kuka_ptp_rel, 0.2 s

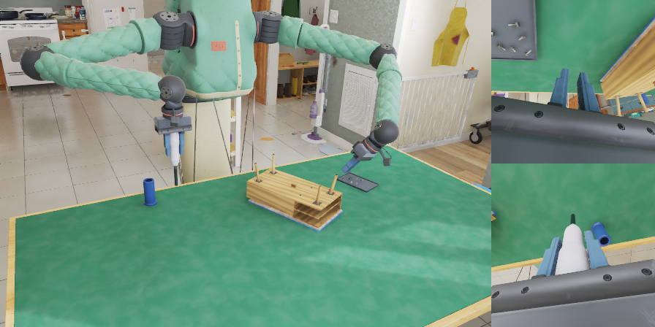R joints 65 74 -75 123 -101 87 49, 608 -402 232, 0 0 -100, -1 -100 0, 35. L joints 77 49 -102 90 118 -73 46, 726 250 91, -40 -42 -82, 34 -89 29, 15. Torso joints 762. Base. Camera 1829 -773 766, -81 42 -42, 45 89 2

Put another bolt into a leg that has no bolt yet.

R: PTP_REL {A1 0.09, A2 0.03, A3 0.06, A4 0.02, A5 0.11, A6 0.09, A7 -0.02}
R: GRIP(0.2)
L: PTP_REL {A1 -2.56, A2 0.97, A3 -0.19, A4 -5.15, A5 8.14, A6 -6.91, A7 1.70}
L: GRIP(16.5)
SET_torso({t1 -1.4})
